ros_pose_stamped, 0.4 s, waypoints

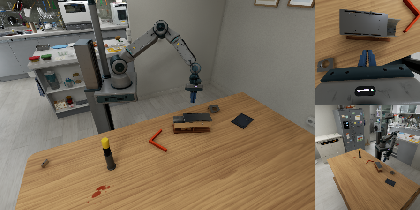R 566 -223 154, -9 -40 -91, -99 -7 12, 6. Base. Camera 246 -1139 811, 6 81 -59, 100 -9 -2
pose: {position: {x: 0.5656, y: -0.2227, z: 0.1545}, orientation: {x: 0.725, y: -0.656, z: 0.104, w: 0.180}}
gripper: {position: 0.0061}
base: {forward: 0.0000, left: 0.0000, turn_left: 0.000}

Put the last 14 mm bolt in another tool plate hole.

pose: {position: {x: 0.5794, y: -0.2862, z: 0.1357}, orientation: {x: 0.677, y: -0.700, z: 0.168, w: 0.151}}
gripper: {position: 0.0001}
base: {forward: -0.0004, left: 0.0000, turn_left: 0.000}
